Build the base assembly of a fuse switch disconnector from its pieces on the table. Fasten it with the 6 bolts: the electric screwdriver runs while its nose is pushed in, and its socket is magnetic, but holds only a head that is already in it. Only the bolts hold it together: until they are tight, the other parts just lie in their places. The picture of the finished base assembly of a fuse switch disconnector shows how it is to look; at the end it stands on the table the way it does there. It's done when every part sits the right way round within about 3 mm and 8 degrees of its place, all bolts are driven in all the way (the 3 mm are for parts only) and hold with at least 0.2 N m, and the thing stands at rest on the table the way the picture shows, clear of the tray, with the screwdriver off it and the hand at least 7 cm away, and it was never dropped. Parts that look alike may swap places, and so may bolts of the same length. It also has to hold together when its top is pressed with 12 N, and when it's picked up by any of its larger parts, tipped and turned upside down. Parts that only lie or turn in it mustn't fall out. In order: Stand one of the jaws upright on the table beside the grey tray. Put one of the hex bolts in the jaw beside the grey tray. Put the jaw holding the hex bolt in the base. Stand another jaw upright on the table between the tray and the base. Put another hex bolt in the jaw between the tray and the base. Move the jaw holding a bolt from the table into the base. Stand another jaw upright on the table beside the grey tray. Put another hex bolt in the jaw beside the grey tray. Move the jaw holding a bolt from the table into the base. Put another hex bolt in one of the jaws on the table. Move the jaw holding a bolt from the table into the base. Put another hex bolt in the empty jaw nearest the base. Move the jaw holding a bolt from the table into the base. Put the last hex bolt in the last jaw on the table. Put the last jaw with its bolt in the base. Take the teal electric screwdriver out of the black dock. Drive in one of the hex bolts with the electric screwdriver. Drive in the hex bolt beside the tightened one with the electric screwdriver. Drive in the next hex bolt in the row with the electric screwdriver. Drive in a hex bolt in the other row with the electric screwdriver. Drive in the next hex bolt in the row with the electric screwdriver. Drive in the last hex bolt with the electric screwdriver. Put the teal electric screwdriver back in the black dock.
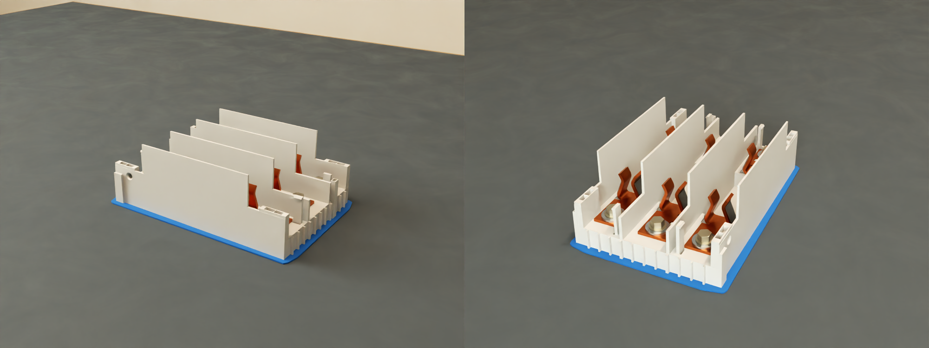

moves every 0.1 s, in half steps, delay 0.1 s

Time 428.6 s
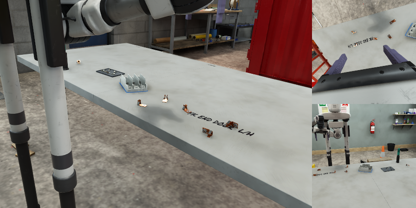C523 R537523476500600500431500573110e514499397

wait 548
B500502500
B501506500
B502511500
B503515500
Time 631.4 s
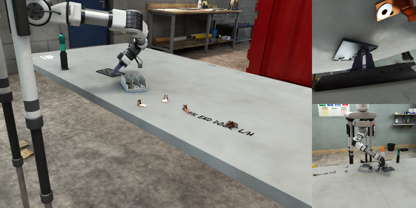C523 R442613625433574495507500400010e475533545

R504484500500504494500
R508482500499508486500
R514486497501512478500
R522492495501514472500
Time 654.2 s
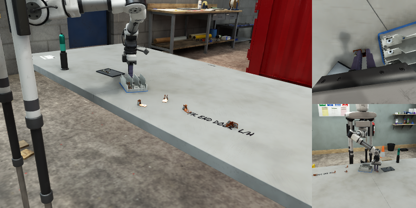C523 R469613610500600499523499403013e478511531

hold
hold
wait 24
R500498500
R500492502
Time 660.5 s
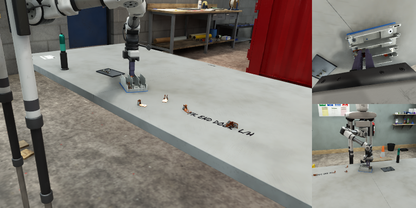C523 R473603585499600498531499405009e476504505

R500512500
R500512500
R500512502
R500512502
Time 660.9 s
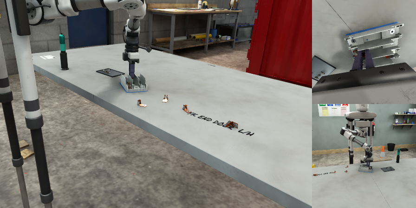C523 R472606585499600498531499405009e477506506

R500512502
R500512500
R500510498
R500510498
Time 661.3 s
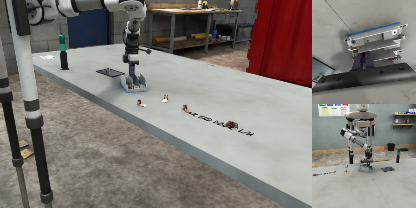C523 R472608586499600498531499405009e477507507

R500508500
R500508500
hold
R500504498
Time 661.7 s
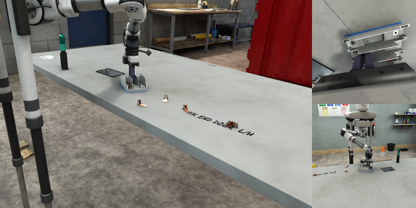C523 R472609586499600499531499405009e477508507

R500506500
hold
hold
R498506502
R496506500
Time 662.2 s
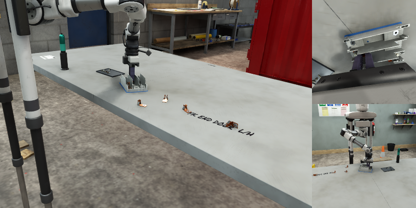C523 R472609586499600499531499405009e477508507

hold
hold
R498506500
R498504498
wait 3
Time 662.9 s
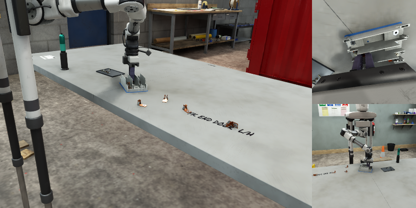C523 R472609586500600499531499405009e477508507

hold
hold
hold
hold
hold
hold
hold
R500504498
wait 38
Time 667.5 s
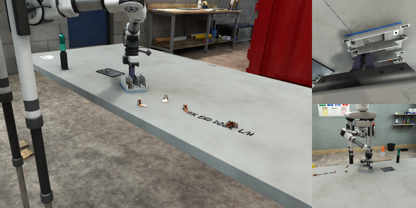C523 R472609586499600499531499405009e477508507

hold
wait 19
R500504498500500500515
R500504498500500500505
hold
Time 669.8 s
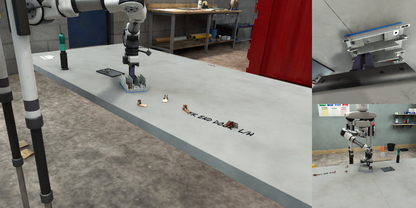C523 R472609586499600499531499405009e477508506

hold
hold
hold
R498498500
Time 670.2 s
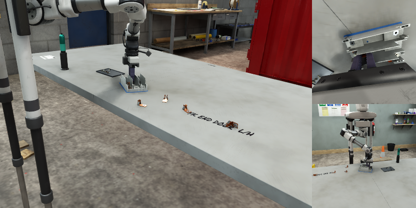C523 R472610585499600499531499405014e477508506

R500494500
R500486500
R500474500
R498460496
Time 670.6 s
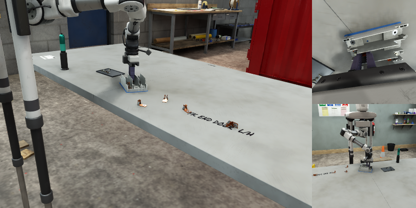C523 R472607585499600499531499405014e477506506

R498442492
R499430482500500500505
R496434458
R493454436500498500500
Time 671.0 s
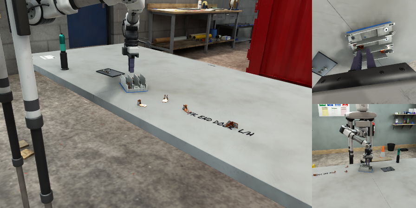C523 R472594581500600499531499405014e473498499

R492488422
R492520426500498500497
R493544448
R497550474
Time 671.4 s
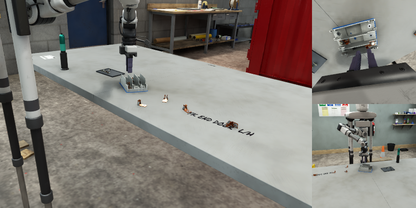C523 R470596567500600499532499405019e469496487

R497542490500500500507
R500528498
R500514502
hold
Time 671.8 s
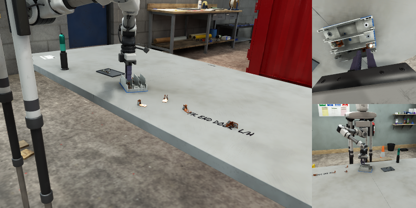C523 R470603566500600499532499405016e470500487

hold
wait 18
R500502500500496500500
R500504500500492500500
R500510500500488500500
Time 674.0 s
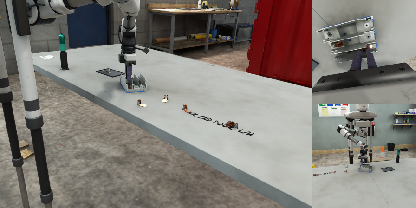C523 R470603566500600499534499406016e470500488

R498516500500486500500
R498522500500490500500
R500526500500494500500
R500524500
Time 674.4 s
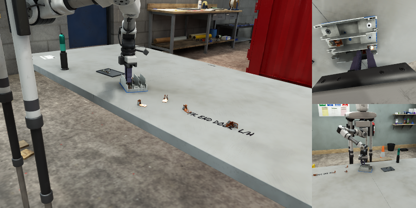C523 R470606566500600499541499409016e471503489

R500516502
R500508500
hold
hold
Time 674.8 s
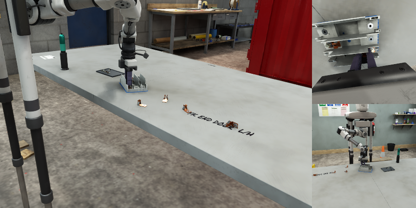C523 R470609566500600499542499409016e472504489

R500500500500500500484
hold
hold
hold
hold
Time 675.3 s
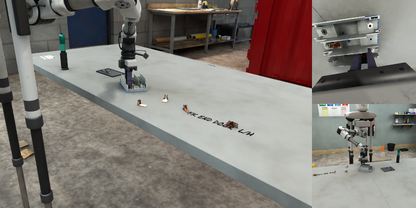C523 R470609566500600499542499409009e472504489

hold
hold
hold
hold
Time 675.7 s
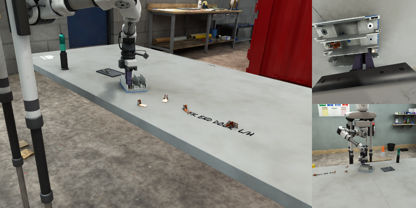C523 R470609566500600499542499409009e472504489

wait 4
R500500502500504500500
R500500502500508500500
R500500502500512500500
R500500502500514500500
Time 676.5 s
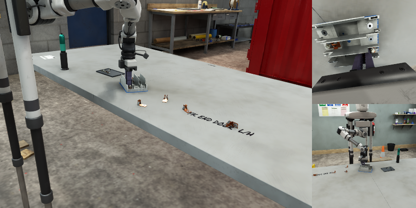C523 R470610567500600499539499408009e472504489

R502502500500512500500
R502502500500508502500
R500502500
R498502502500502500500
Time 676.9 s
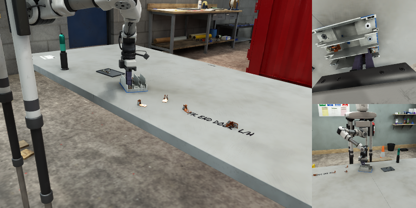C523 R470610567499600499532500405009e472505489

R498502500
hold
R500504498
hold
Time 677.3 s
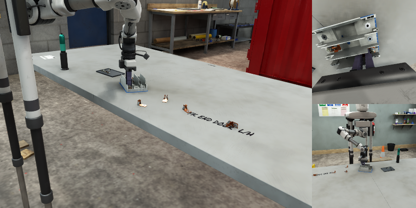C523 R470610567500600500531500405009e472505489

hold
R500504500
hold
R498506500
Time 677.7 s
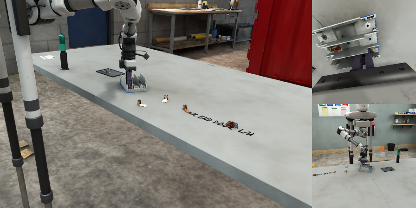C523 R470610567500600499531500405009e472505489

R498504500
R498502500
hold
hold
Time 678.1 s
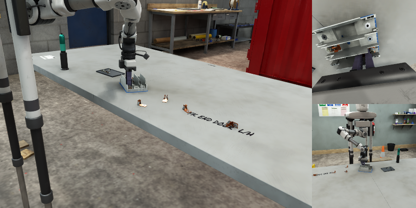C523 R470610567500600499531500405009e472505489

hold
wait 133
R498502500500500500514
R498502500500500500505
hold
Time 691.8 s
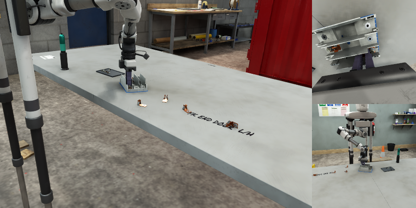C523 R470610567500600499531499405009e472505489

hold
R502498500
R502494500
R502488500
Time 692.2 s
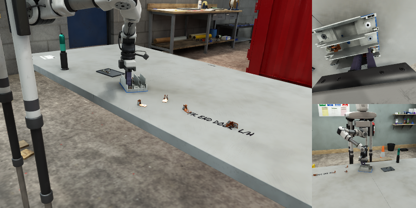C523 R470610567500600499531500405014e472504489

R500476500
R502460496
R505446486e478468471
R506442470502498498505
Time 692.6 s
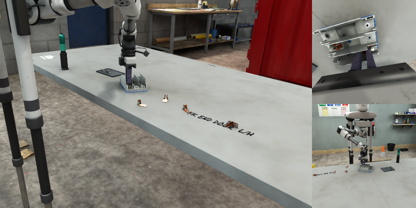C523 R470604566500600499531500405014e470500486

R509452445502496496500e460488424
R514466423502494494500e449502405
R523482407502492494500
R529492400502492494500
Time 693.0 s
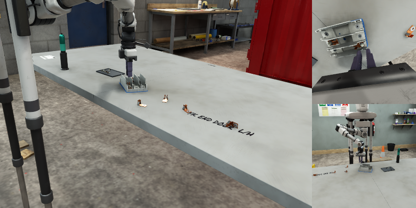C523 R473595554503600501534500406019e459498469

R531496396502492496497
R530500392502492496500e421516410
R532500392502492498500e419530414
R535500396500492498500
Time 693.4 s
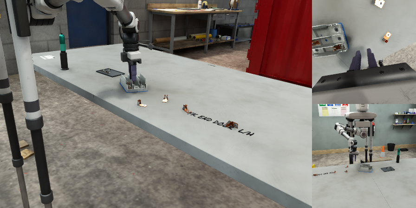C523 R479594532506600503540500408019e443499451

R543500402500492500500
R549500403500492500500
R557502405500492500500
R563502407498492500500
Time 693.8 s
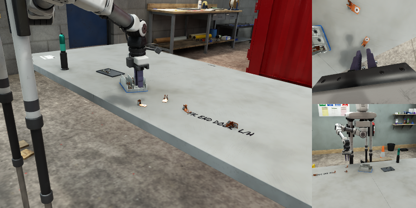C523 R488594512506600504545501411016e432500444

R572500416500492498500
R578498424502490496500
R584498429504490492500
R589498433505492490500
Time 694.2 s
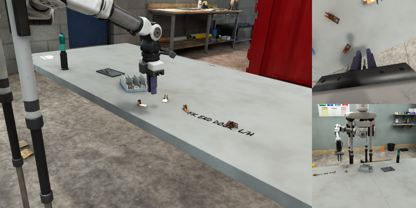C523 R503594495507600505551501414016e431504442

R593500443507492486500
R598502451509492483500
R602502457513492479500
R604502460517492475500
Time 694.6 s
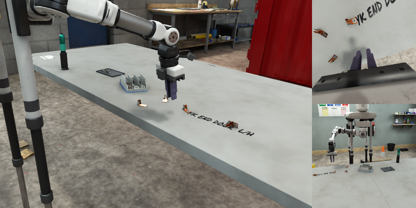C523 R522594483516598512556501417016e434513442

R604502462518492471500
R602502467520492469500
R602504469522492467500
R599510471522494469500
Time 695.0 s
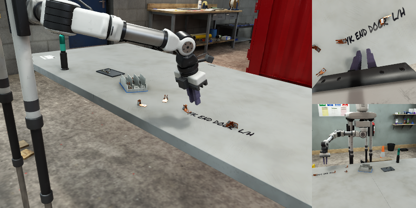C523 R543594476533590527561501421016e437527443

R591526475522494471500
R581542482523494473500
R568556490517496477500
R552558501511498483500
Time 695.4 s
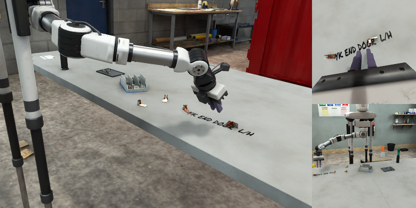C523 R561600471548577542565501424016e445544451

R532544508507500490500
R517528509
R508512506
hold
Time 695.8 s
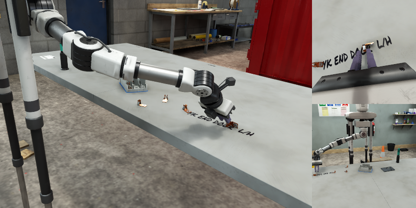C523 R567609472552572546565501424016e449549457

hold
hold
hold
hold
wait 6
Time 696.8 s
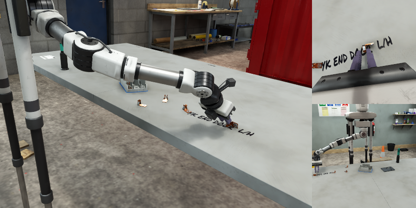C523 R567609472552572545565501424016e449549457

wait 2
R502502500
R506506504502502500500
R510512505
R510516507
R510516507
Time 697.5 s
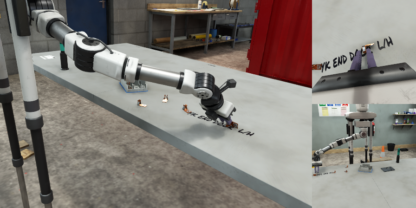C523 R569610473553572546564502423016e450550459

R508514508
R508510506
R504506502
hold
